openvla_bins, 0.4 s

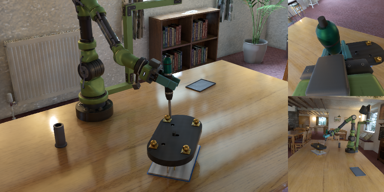R 111 -44 1228, 87 46 -15, -33 33 -88, 35. Camera 718, -2 -91 -42

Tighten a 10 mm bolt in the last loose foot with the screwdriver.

135 133 120 146 124 136 0
